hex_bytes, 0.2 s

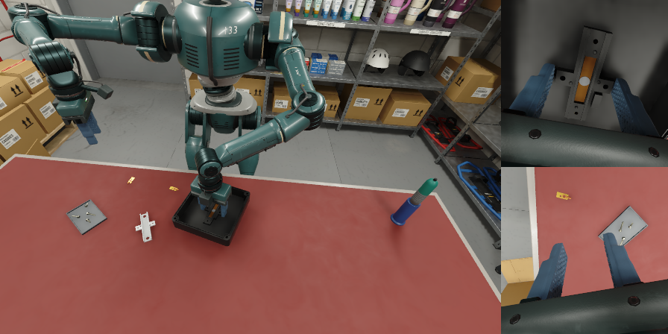R -424 420 523, 1 100 0, 27 0 -96, 40. L -87 627 424, 0 100 0, 94 -1 -34, 63. Base. Camera 677, 4 71 70, 100 -5 0

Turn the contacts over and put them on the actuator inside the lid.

800800800800800800A218008008008008008005E0800800800
